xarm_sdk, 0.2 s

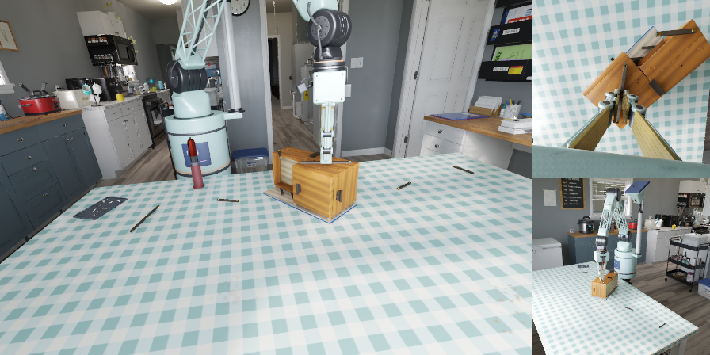R 614 478 176, 1 0 -100, -96 27 -1, 7. Base. Camera 1327 231 430, -92 8 -39, 11 99 -6
arm.set_servo_cartesian([613.7, 477.8, 176.4, -179.7, 0.2, -105.7])
arm.set_gripper_position(36)
base.move(0.0, 0.0, 0.0)

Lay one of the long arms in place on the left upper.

arm.set_servo_cartesian([613.7, 477.8, 173.4, -179.7, 0.2, -105.7])
arm.set_gripper_position(1)
